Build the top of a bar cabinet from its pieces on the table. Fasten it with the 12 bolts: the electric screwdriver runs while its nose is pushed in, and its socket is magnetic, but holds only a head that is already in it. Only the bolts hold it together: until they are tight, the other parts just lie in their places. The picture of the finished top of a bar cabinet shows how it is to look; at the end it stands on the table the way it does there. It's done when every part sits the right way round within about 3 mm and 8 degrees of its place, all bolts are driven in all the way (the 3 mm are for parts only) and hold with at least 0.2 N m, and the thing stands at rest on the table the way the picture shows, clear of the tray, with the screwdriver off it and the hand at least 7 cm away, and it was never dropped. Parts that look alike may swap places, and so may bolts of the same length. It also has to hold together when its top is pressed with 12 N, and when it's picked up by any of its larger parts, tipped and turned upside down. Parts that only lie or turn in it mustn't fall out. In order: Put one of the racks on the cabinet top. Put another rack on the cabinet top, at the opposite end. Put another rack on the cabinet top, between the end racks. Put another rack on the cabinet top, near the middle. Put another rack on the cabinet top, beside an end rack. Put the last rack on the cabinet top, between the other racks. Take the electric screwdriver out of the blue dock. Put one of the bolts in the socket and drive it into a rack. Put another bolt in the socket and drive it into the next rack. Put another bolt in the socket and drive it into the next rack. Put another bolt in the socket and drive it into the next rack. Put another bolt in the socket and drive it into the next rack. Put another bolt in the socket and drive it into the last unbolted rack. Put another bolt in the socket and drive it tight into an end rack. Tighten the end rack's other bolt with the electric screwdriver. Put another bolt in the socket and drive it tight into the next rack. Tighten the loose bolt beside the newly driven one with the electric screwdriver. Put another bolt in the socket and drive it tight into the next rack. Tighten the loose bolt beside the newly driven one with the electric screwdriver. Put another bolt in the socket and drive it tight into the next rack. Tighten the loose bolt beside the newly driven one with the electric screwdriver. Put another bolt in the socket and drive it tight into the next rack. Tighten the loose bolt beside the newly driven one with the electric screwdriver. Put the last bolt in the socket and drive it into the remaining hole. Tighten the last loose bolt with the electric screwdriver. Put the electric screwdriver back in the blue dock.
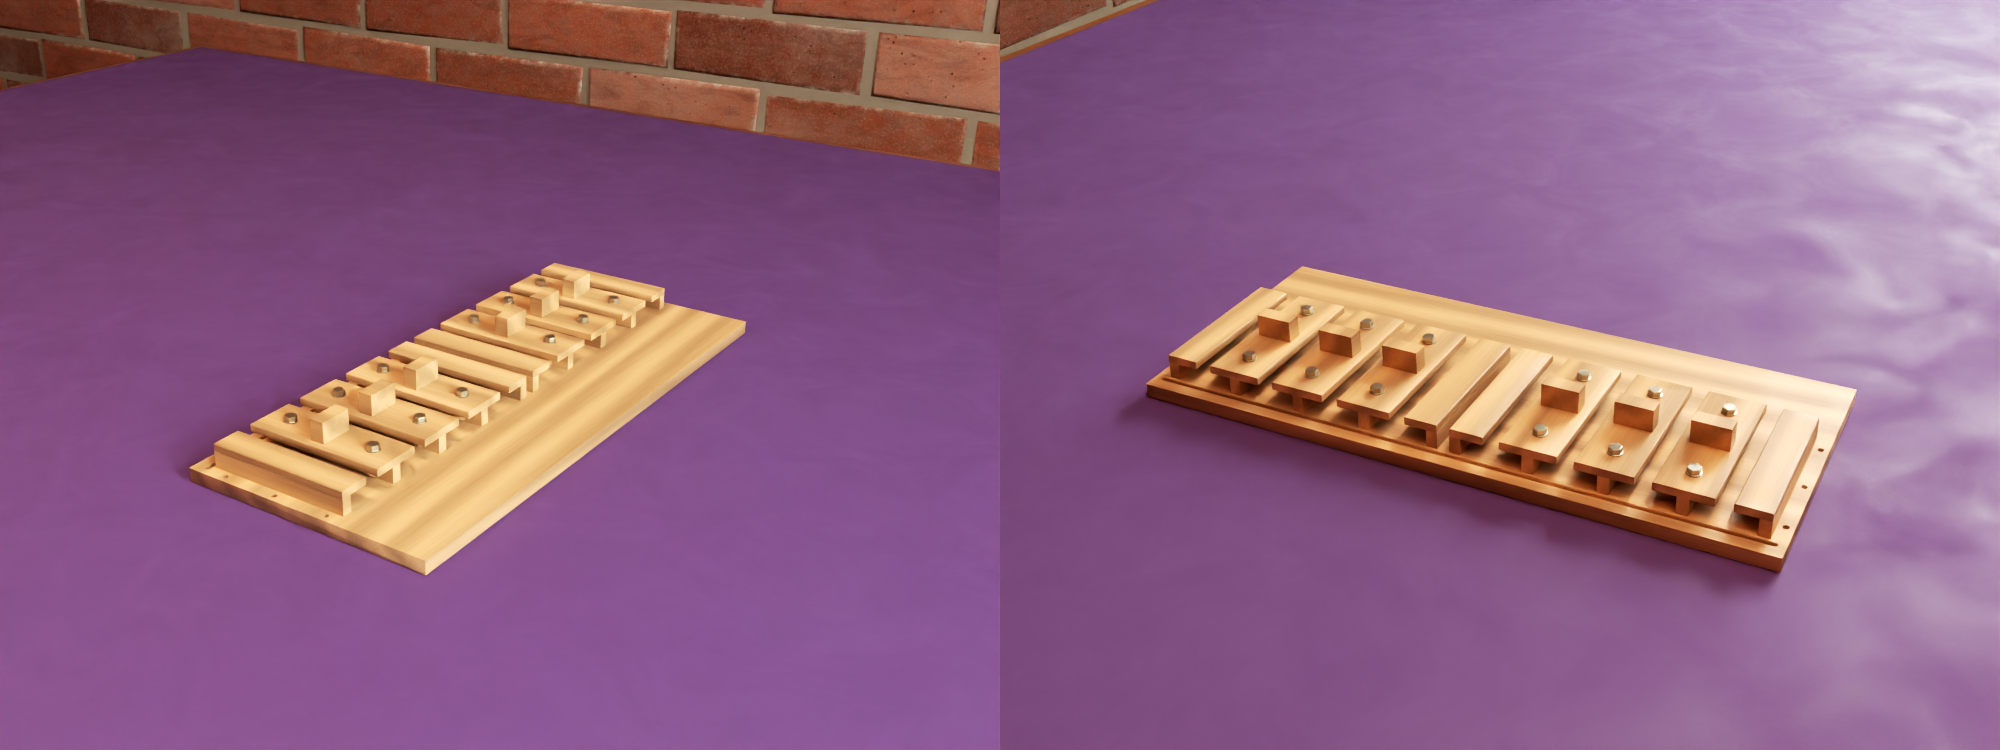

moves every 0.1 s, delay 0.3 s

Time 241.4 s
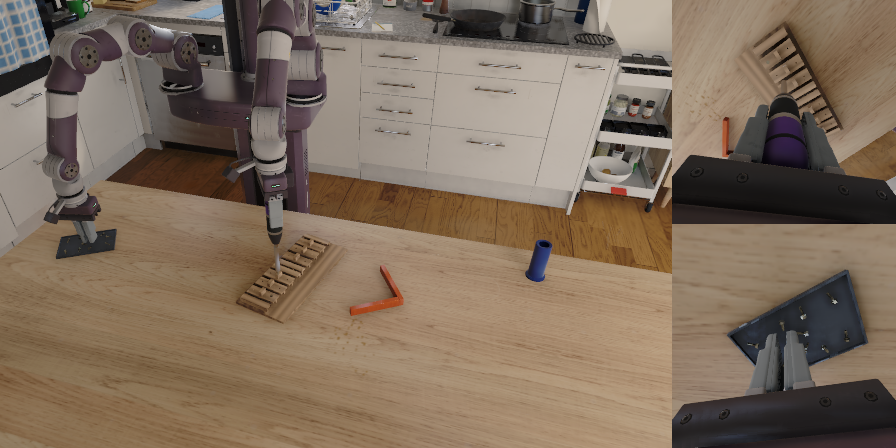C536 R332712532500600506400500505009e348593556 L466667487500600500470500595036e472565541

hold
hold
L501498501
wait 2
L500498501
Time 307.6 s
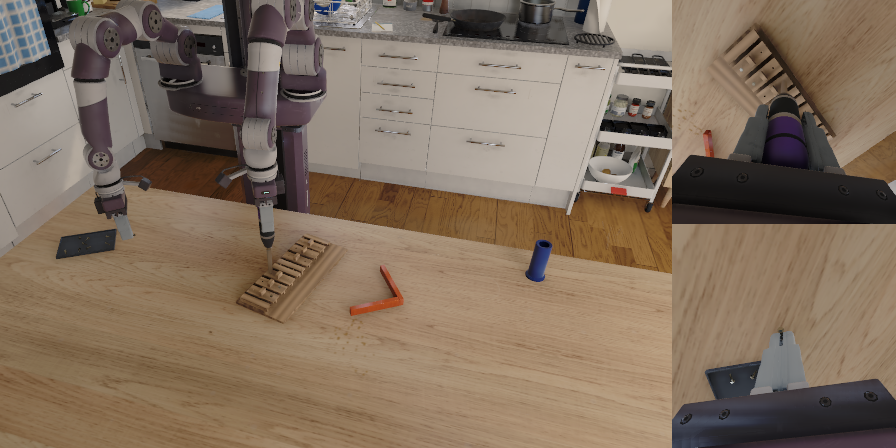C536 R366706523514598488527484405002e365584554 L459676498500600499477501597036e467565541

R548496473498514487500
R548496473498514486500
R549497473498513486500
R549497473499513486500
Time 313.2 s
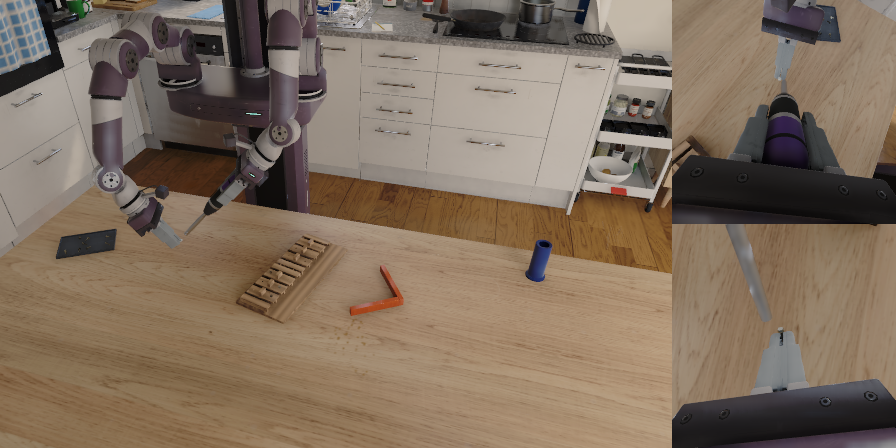C536 R396703515551586504509499400002e372594548 L429672520430571491488501599036e473568554

hold
hold
hold
hold
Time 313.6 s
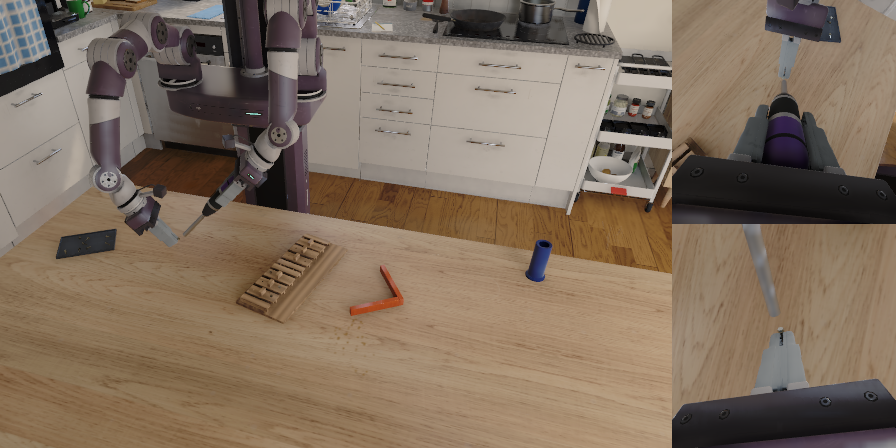C536 R395703515551586505511499401002e372594548 L428672520430571491488501599036e473568554

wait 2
L500498501
hold
R500498501 L500497501e500502503
hold
Le501505507
Le501506509
Le501507509
Re501504505 Le501506508
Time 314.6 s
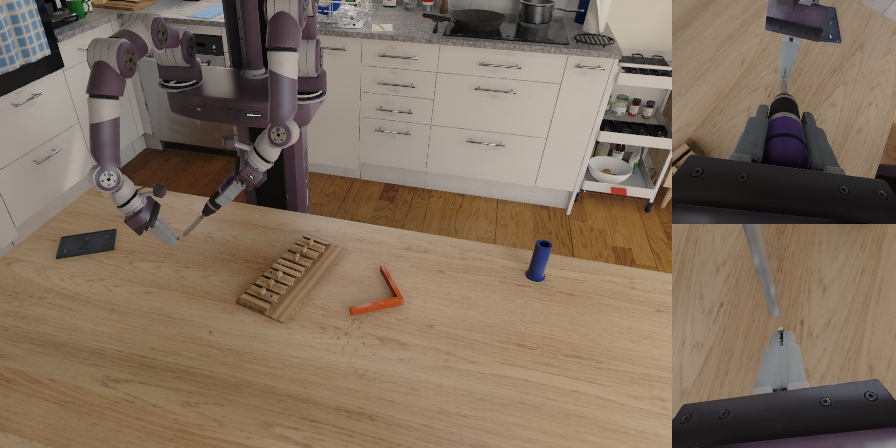C536 R395702515551586505511499401002e372594549 L428671520430571491488501599036e473569556

R500499501 Le501507509
Re501506506 Le501508510
Le501508510
Re501506506 L500499501e501509509
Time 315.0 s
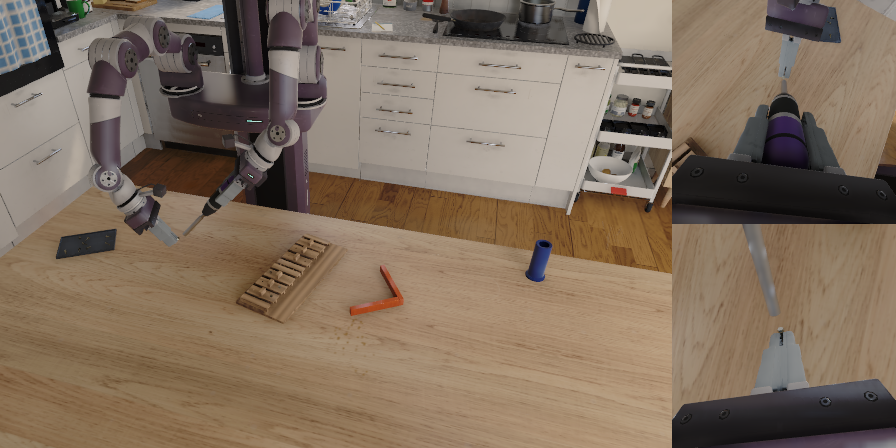C536 R395702515551586504510499401002e372595550 L428672520430571491488501599036e473571560

Le501508508
R500500501 Le501508507
R500500501e501506504
L500499501
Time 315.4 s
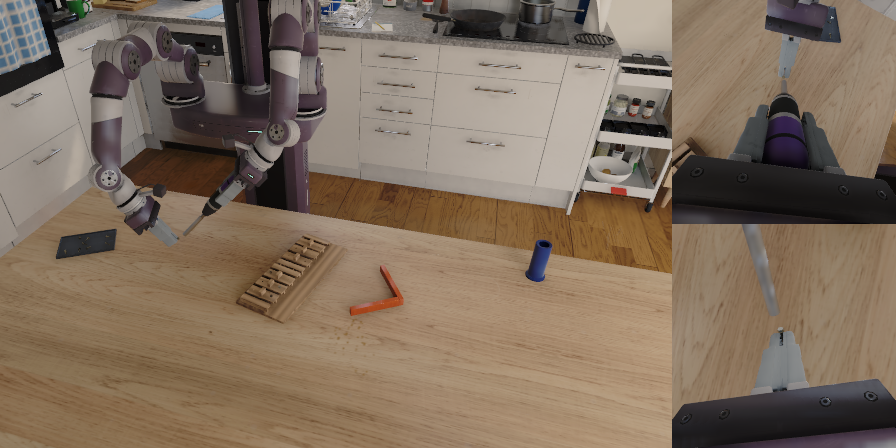C536 R395702515551586505510499401002e373597553 L428672520430571491488501599036e474574565

hold
hold
hold
hold
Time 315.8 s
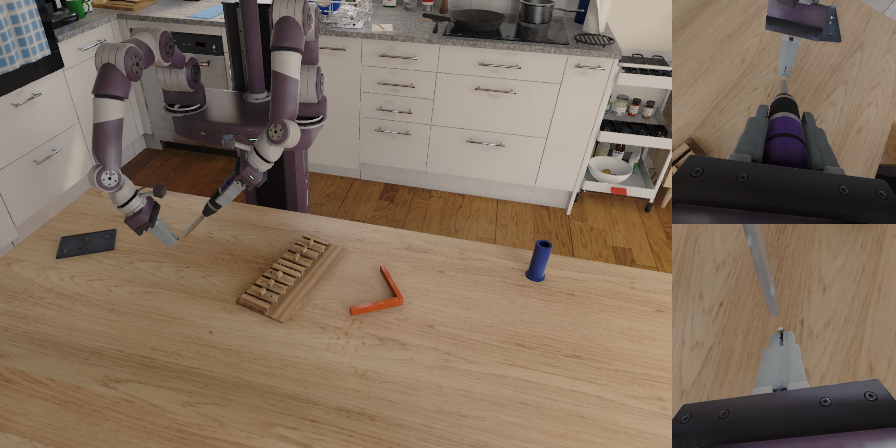C536 R395702515551586505511499401002e373598554 L428672520430571491488501599036e474576567

hold
hold
hold
hold
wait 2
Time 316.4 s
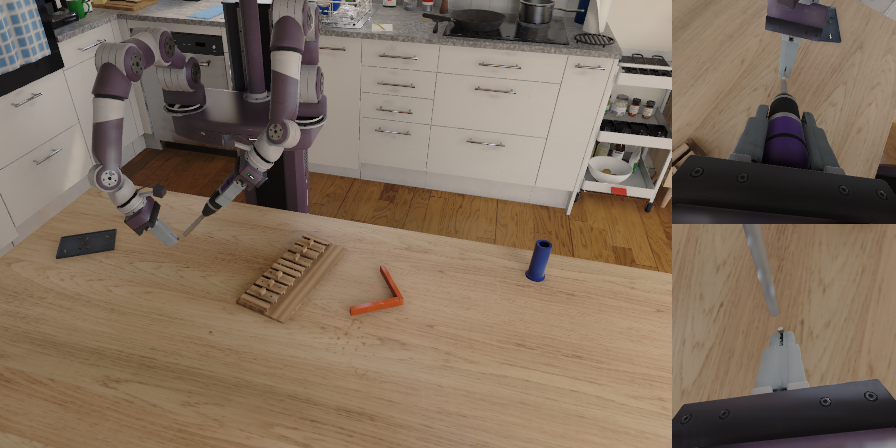C536 R395702515551586505511499401002e373598554 L428672520430571491488501599036e474576567

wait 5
R501499501
R505498503
R510497504
R509496503
R505495502
R503496501
R503497502
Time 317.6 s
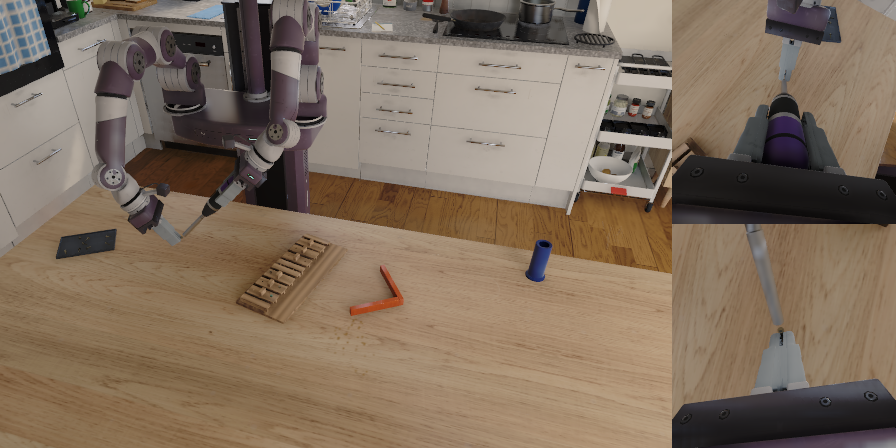C536 R398702516551586505511499401002e375597555 L428672520430571491488501599036e474576567

R502499502
R502500502
R501500503
R499498503
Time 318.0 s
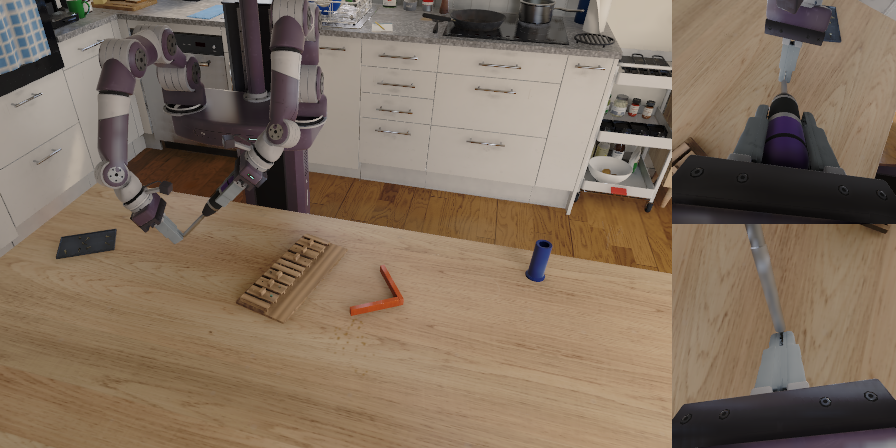C536 R399701516551586505510499401002e375596555 L428672520430571492489500599036e474576567

R498497502
R498497500
R499498498
R501499498
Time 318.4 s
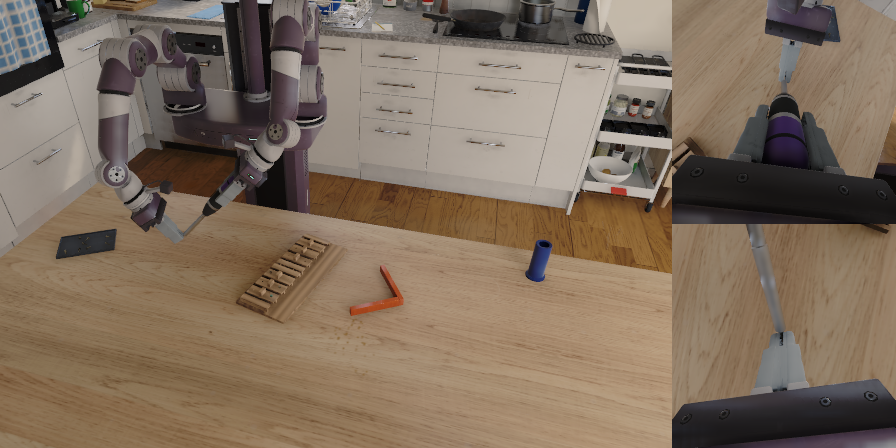C536 R399701517551586505510499401002e375596555 L428672520430571492489500599036e474576566

R502500499
R502500501
R502500502
R501499503
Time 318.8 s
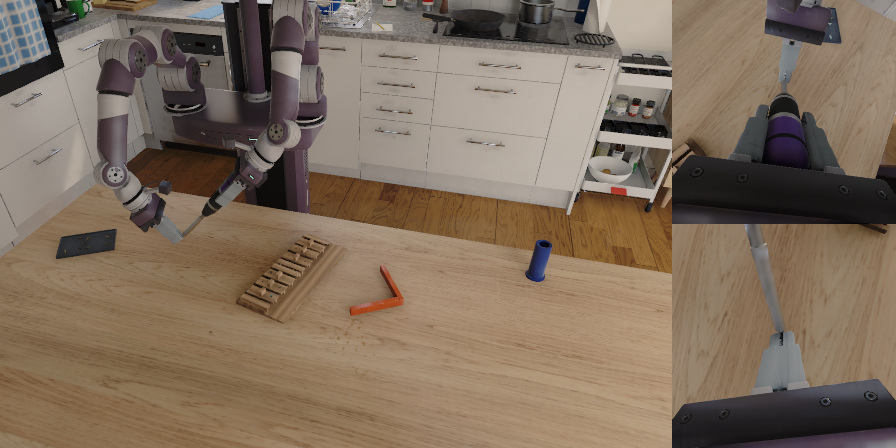C536 R399701516551586505511500401002e375596555 L428672519430571491488501599036e474576567

R500499503
R499498502
R499497501
R499497500 L500499501499501501500
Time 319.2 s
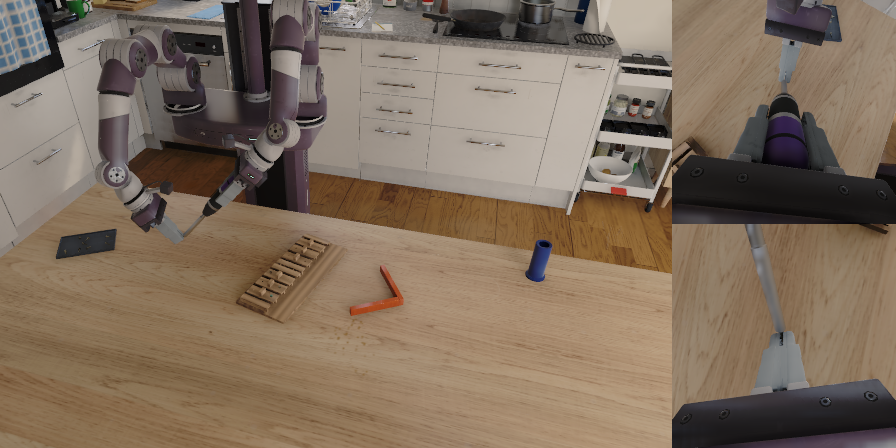C536 R399701516551586505511499401002e375596555 L428672520430571492489501599036e474576567

R500498500 L500499501495505500500e499499496
R501499500 L500499501489510498500e498496494
L500499501487514498500
R501499501 L500500501486514498500
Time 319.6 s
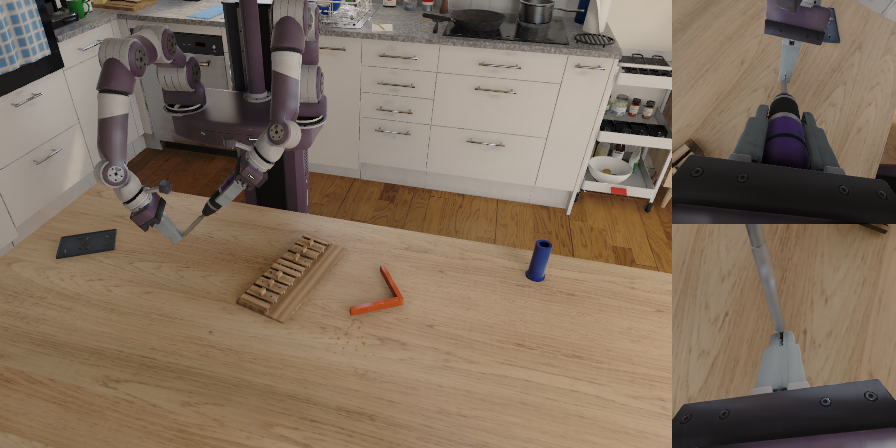C536 R399700516551586505511499401002e375596555 L428672520429570491491503600036e474576566

L500499502486514499500e499499496
Re501503502 L499498502486514498500
L499499501487514498500e499500496
L499500502487515499500
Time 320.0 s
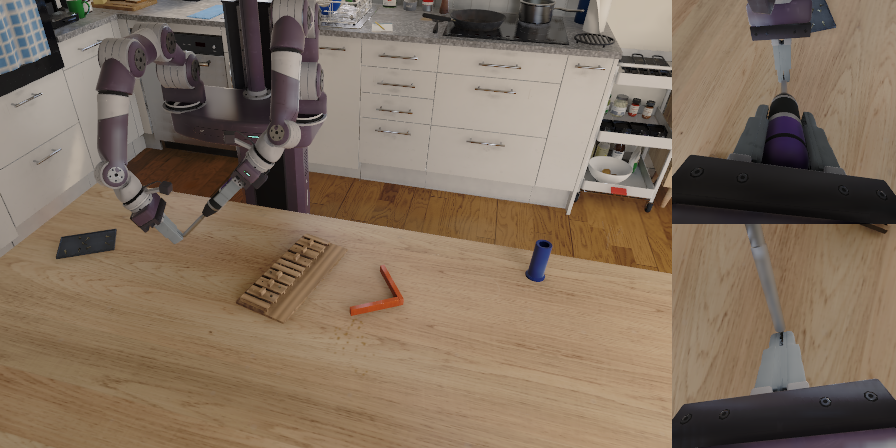C536 R399700516551586505511499401002e375595554 L429672519429570491511523597035e474575565

L499498501486515499500
L499500502486514499500e499500496
Re501502501 L499499502487514499500
L500499501488514499500e499501497
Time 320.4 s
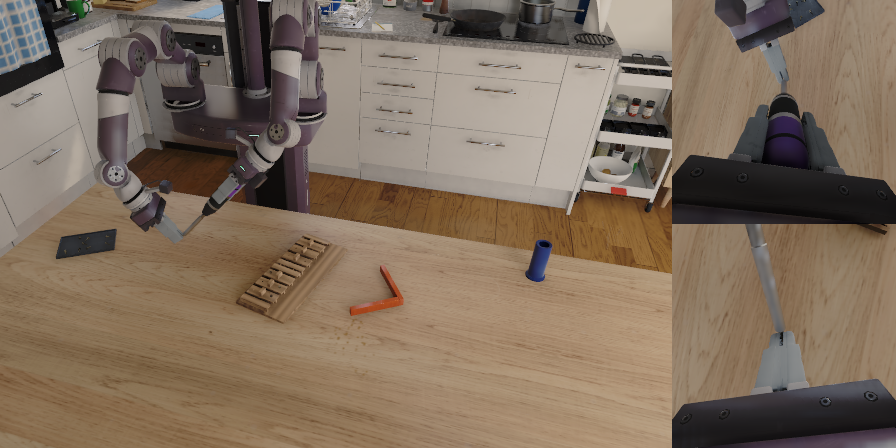C536 R399701516551586505511500401002e375596554 L428672519430571492531542585035e474575565

L500500502492510499500
hold
L499500502
hold
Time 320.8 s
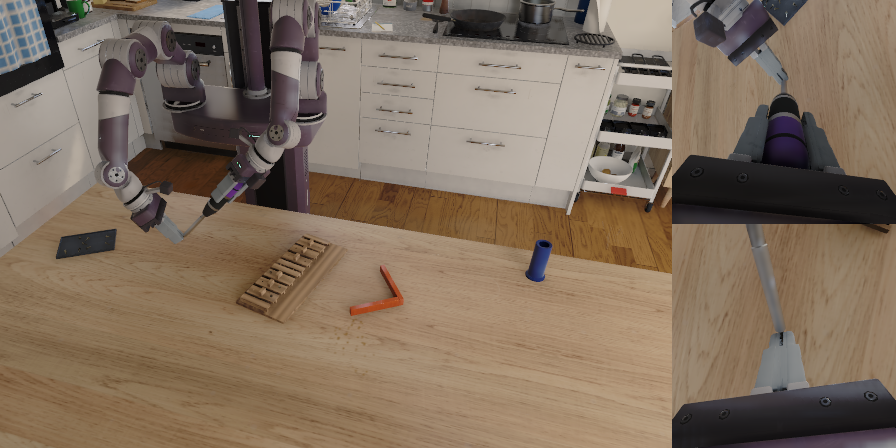C536 R399700516551586505511499401002e375595555 L429671519430570492546554570036e474575565

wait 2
L500499502500501500500
R501498501 L500499502496505500500
R500498502 L499499502491510499500e499499496
L499499502489512499500
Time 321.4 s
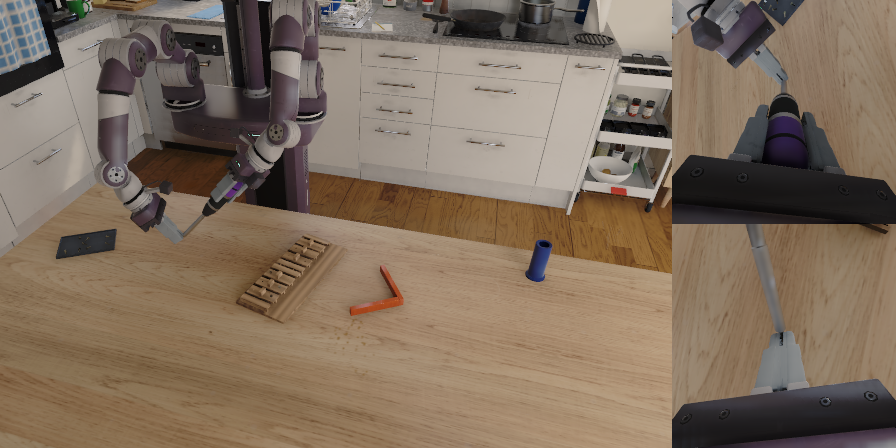C536 R399701516551586505511499401002e375596555 L428672519430571492547555570036e474575565

R500499501 L500498501488513499500e499498496
L500499501488513499500
L500498501488513498500e499498497
L500499502488512499500
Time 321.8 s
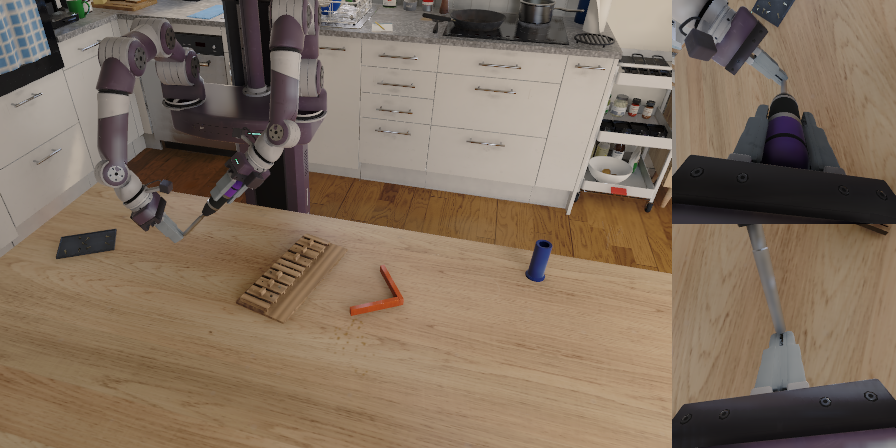C536 R399700516551586505511499401002e375595554 L428672519429570492556562555035e474575564

L500498502488512499500
L500499502488513498500
L500498501489513498500e499498496
Re501504502 L500499502493508499500
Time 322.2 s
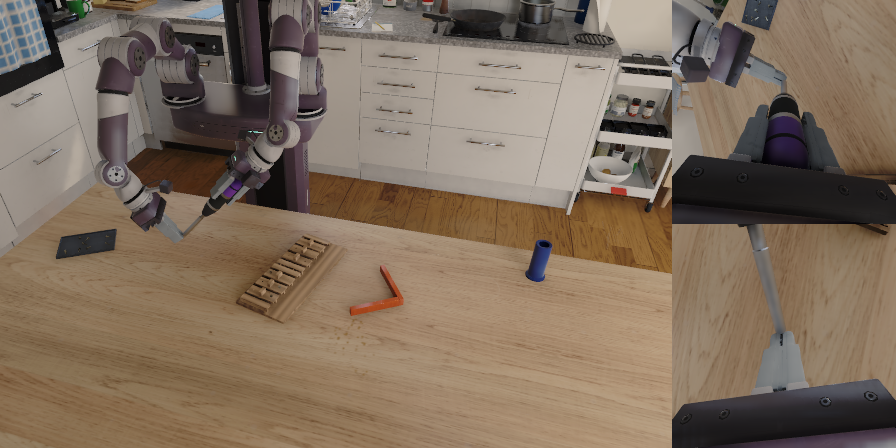C536 R399700516551586505511499401001e375595554 L428672519429570492565569532035e474575564

Le499499496
L501499502500501500500
L500497501
hold
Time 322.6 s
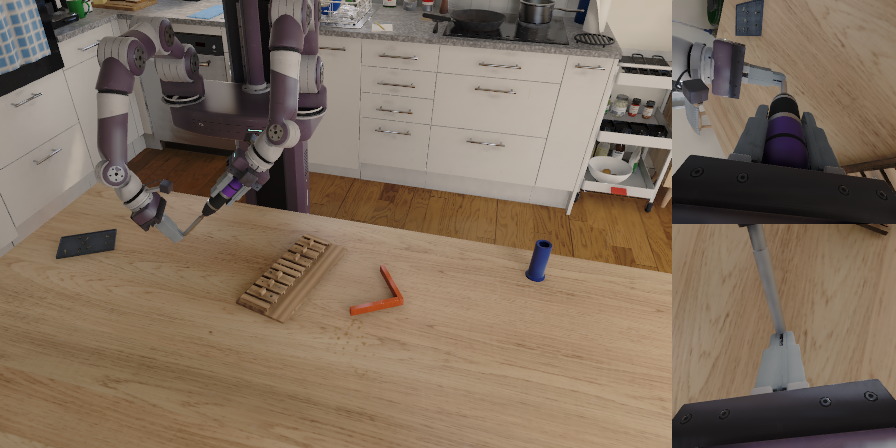C536 R399701516551586505511499401001e375596554 L428672519430571492570571513036e474575564

hold
hold
hold
hold
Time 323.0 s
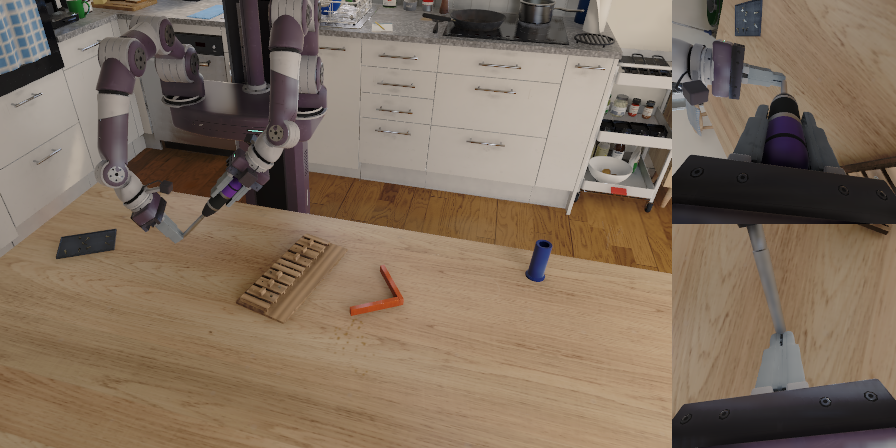C536 R399700516551586505511499401001e375595554 L428672519430571492570571513036e473574564

hold
R500500501500500500514
R500500501500500500510
hold
R498501501499499500500
R494504501499498500500
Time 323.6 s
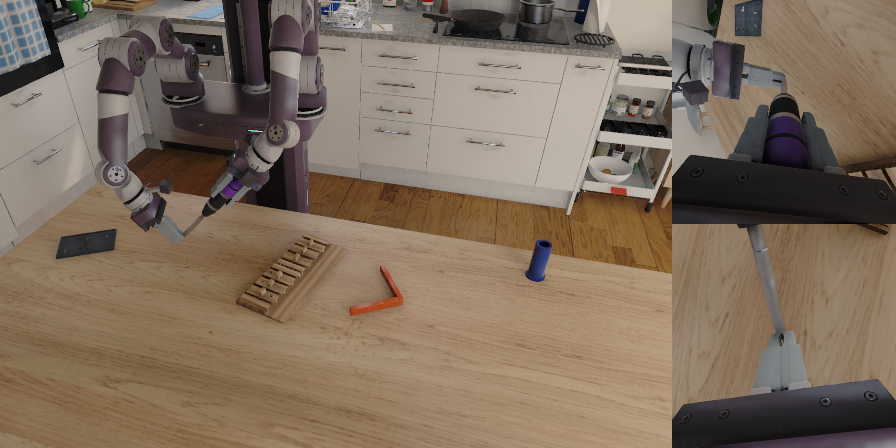C536 R399701516551586505511499401014e375595554 L428672519430571493570570513036e473574563

R488507501496492500500 L502497501501499500500
R483508501491484500500 L503497501502498499500
R479506503485473500503 L506496501504496498500
R478502506480463500500 L508495501506493497500
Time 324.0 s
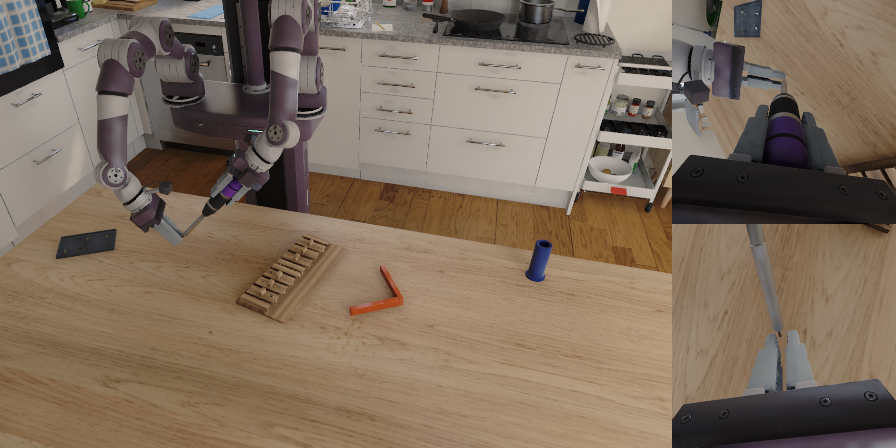C536 R397702516551586505513498401011e374597554 L428672519430571493570570513036e474574563

R478499508477458500495 L511494501508491496500
R479498508477456500500 L513494501510489495500
R480497508478456500500 L515493500511487494500
R480497509479456500500 L516493500512486494500
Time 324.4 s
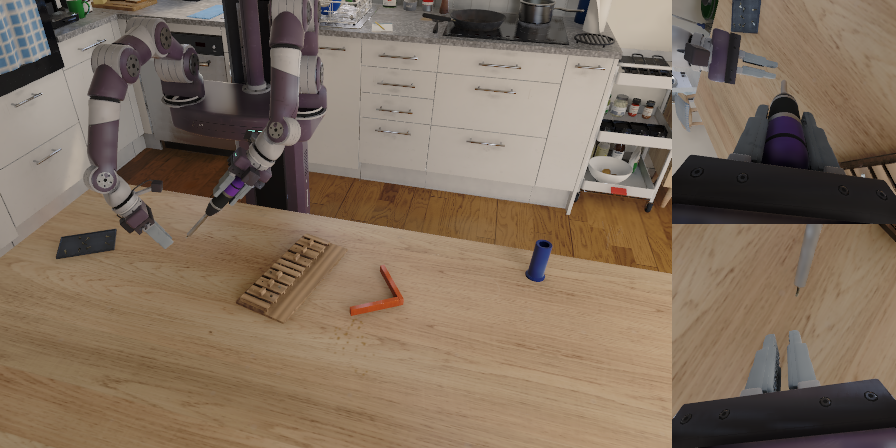C536 R389704517549587506554476419014e369599555 L431671519433574493571566524036e474571564

R480498510479455499500 L516493501512485493500
R481498511480454499500 L515493501511485493500
R481498512480454499500 L514493500510484493500
R481497513480454499500 L514494500510484493500
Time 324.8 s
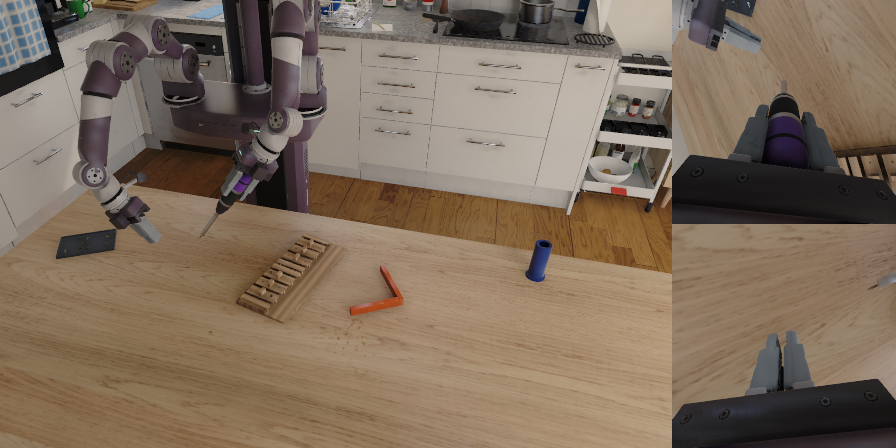C536 R380703521544589508588458478009e366598558 L437668519442581494570554547036e475566565

R480498514481454499500 L515494501510484493500
R479498515482454498500 L515494501510483493500
R478499516482454498500 L514494500509483493500
R478499516482454498500 L514495499508483493500
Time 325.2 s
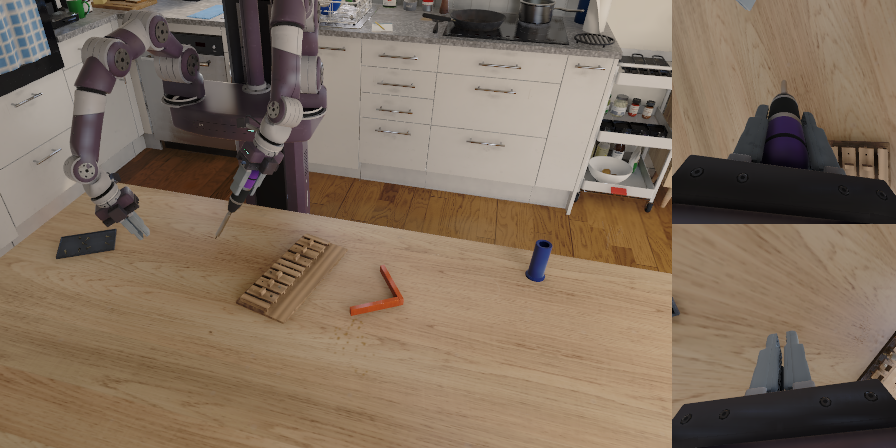C536 R371703526540591510578461549009e363596561 L444666519452588495561538570036e475561566

R478499516483453498500 L514496499507483492500
R477500516484453498500e490496505 L515496500507483492500
R475503515486458498500 L514496501507482493500e499495500
R473507516488465498500 L514497501506482493500
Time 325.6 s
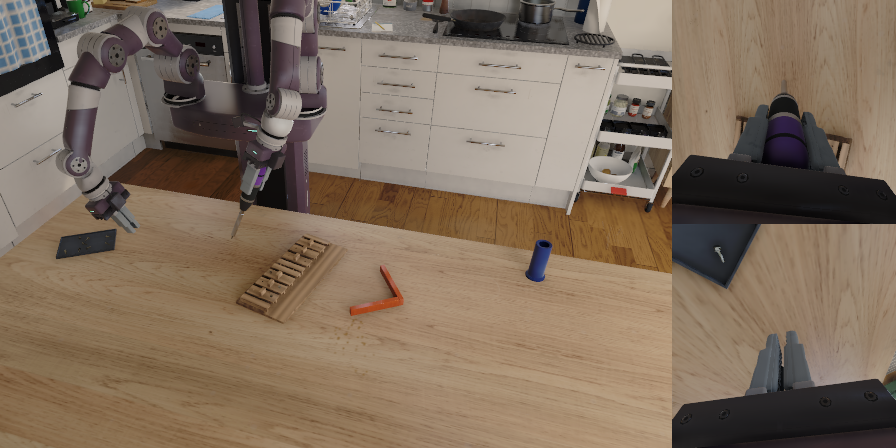C536 R362703532536593511526479594009e359595565 L450665519463593496545522587036e475558566

R473513517492476499500 L514498502505482492500
R474515514496487500500 L513495501505482492500
R480517511499495500500 L513497500505482492500
R486513507 L514499499504481492500
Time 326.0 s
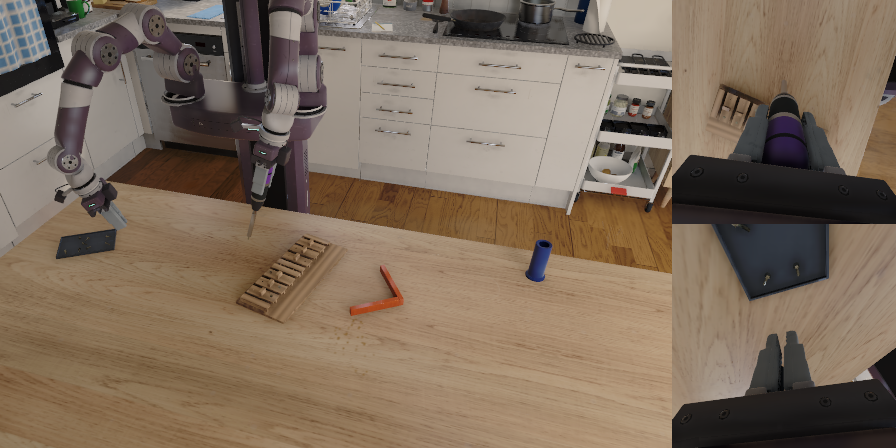C536 R351705538532594512470498595009e353596568 L456664519475597497522509597036e474556567

R492506504 L514500500503482492500
R497501503 L514500501502483492500
L514501502502484493500
R501499501 L514503501501486494500
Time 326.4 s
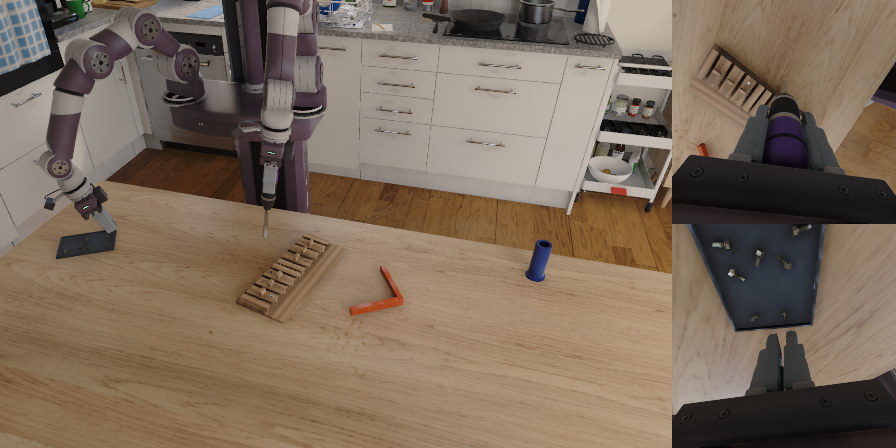C536 R343711542532594513463500593009e348601569 L461664518487599498496501600036e474555566

L513504500501490496500
L511505500501493497500
L509505501500496498500
L506504502
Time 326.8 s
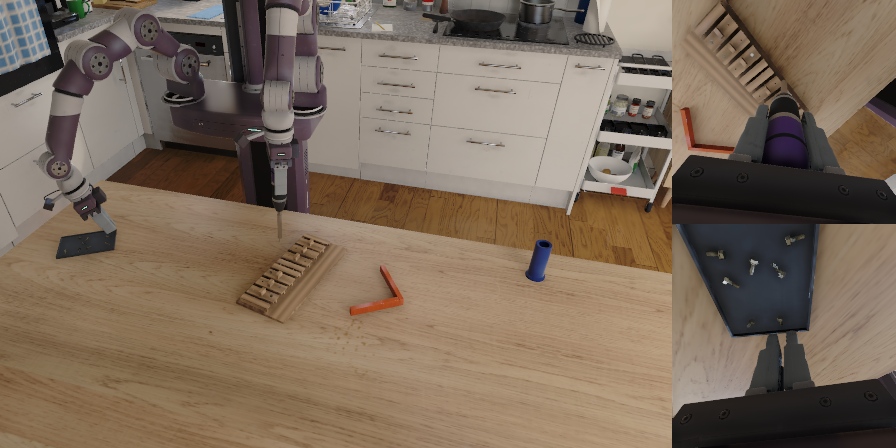C536 R343711542531594513463499593009e348601569 L467665518497600499475500597036e474555564

L504501502
hold
hold
hold
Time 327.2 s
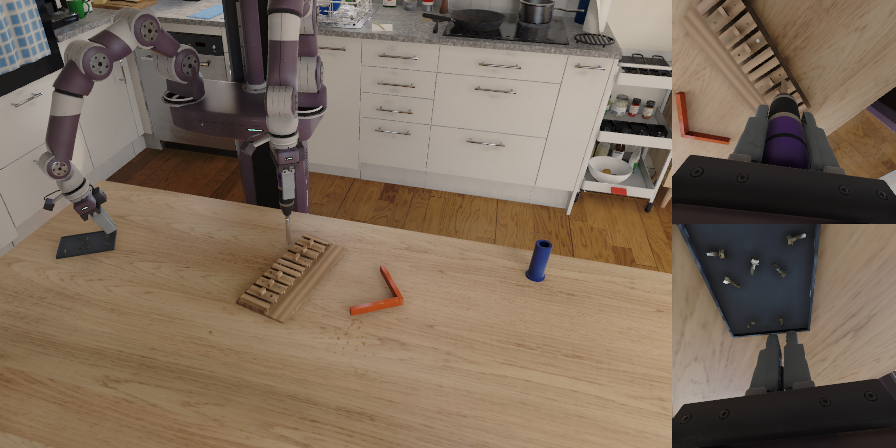C536 R343711542531594513463499593009e348601569 L470668518499600499470501595036e474556563

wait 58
L500499500
R501501501 L500501499
R501503501 L499504497
R501504501 L499507495
R500503501 L498508494
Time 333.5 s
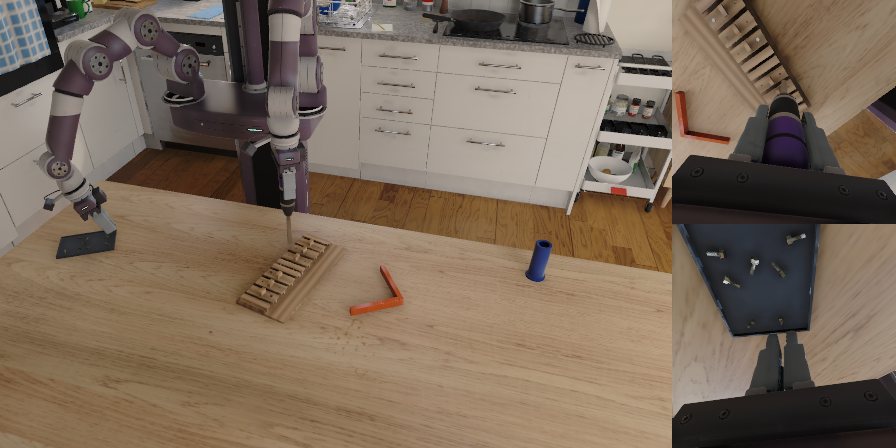C536 R343712542531594513463499593009e348601569 L470668518499600499470501595035e474557562

R500503502 L498506495
R500504502 L499504497
R500504501500501500500 L500502499
R500503501 L501502501
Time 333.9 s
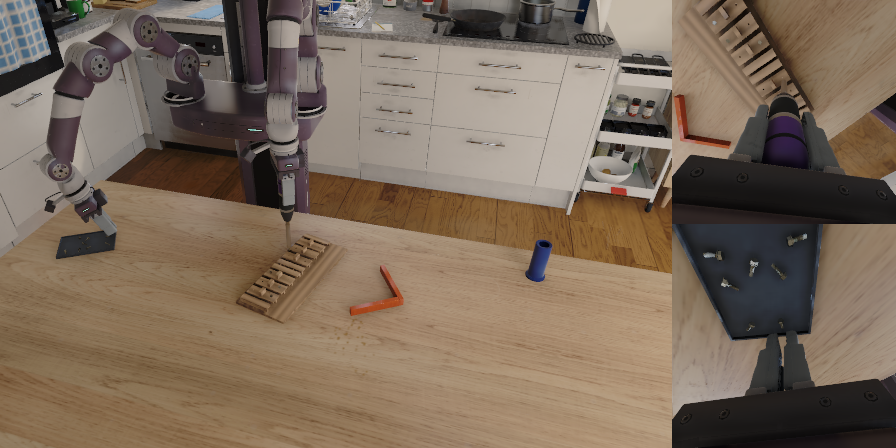C536 R343713542531594513463499593009e348603568 L469672516499600499470500595035e474559559

R501503501
R501502501 L501501501
R501501501
R500501501 L500500501
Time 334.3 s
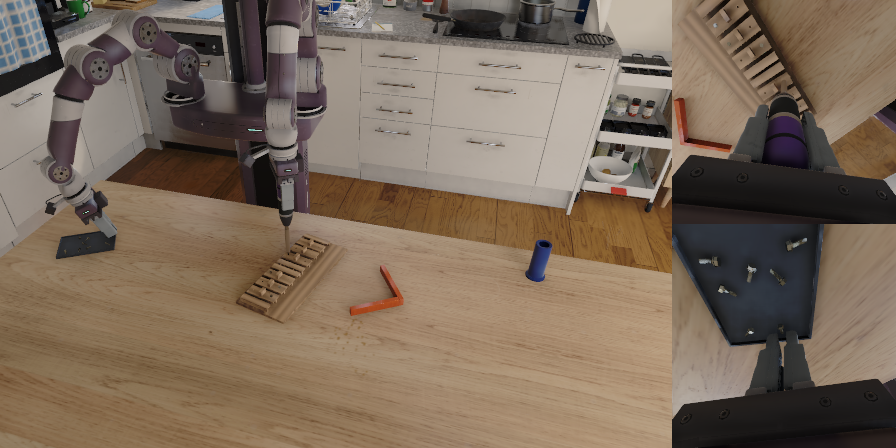C536 R343715543531594513464499593009e348605568 L469673515499600499470501595035e474560557

R500501501
R500500500
R501500500
hold
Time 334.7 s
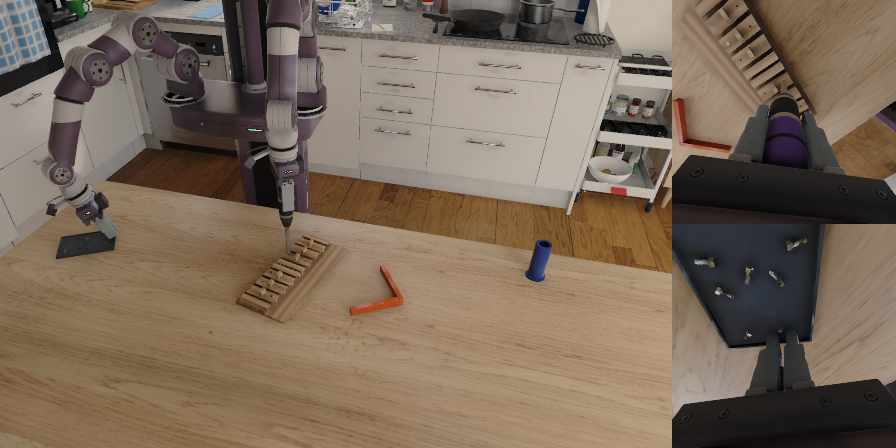C536 R343716543531594513464499593009e348605568 L469674515499600499470501595035e473561557

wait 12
L501499501
L501497502
L501496502
L500496501
